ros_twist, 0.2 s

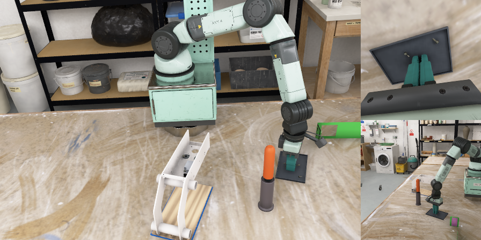R 312 371 775, 0 2 -100, 92 -40 0, 6. Camera 1247 88 1579, -84 -8 -54, -4 100 -8

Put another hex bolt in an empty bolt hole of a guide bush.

twist: {linear: {x: 0.000, y: 0.000, z: 0.041}, angular: {x: 0.00, y: 0.00, z: 0.00}}
gripper: {position: 0.000}
